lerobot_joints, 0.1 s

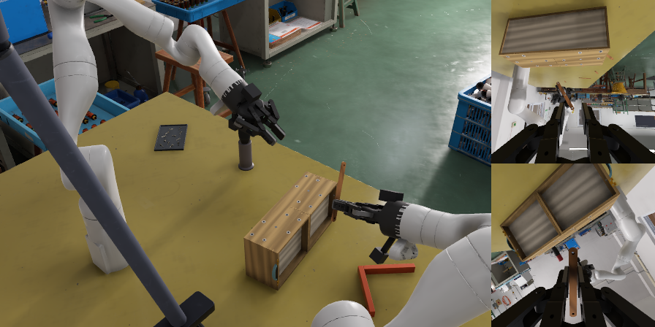R joints -39 51 -36 125 -62 53 126, 390 -113 201, -2 97 -25, -84 12 53, 12. L joints -51 45 -64 113 -31 45 108, 439 133 263, -1 -87 -49, 100 1 -3, 26. Camera -348 -544 945, 57 56 -60, 68 -73 -4
{"right_j1.pos": -39.4, "right_j2.pos": 51.4, "right_j3.pos": -36.1, "right_j4.pos": 125.2, "right_j5.pos": -62.4, "right_j6.pos": 53.2, "right_j7.pos": 126.3, "right_grip.pos": 13, "left_j1.pos": -51.4, "left_j2.pos": 44.9, "left_j3.pos": -63.9, "left_j4.pos": 112.9, "left_j5.pos": -30.5, "left_j6.pos": 44.7, "left_j7.pos": 108.5, "left_grip.pos": 30}

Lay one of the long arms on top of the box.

{"right_j1.pos": -35.5, "right_j2.pos": 58.0, "right_j3.pos": -39.9, "right_j4.pos": 125.8, "right_j5.pos": -71.4, "right_j6.pos": 51.8, "right_j7.pos": 127.9, "right_grip.pos": 9, "left_j1.pos": -51.2, "left_j2.pos": 49.5, "left_j3.pos": -63.8, "left_j4.pos": 114.9, "left_j5.pos": -34.9, "left_j6.pos": 42.5, "left_j7.pos": 107.1, "left_grip.pos": 30}
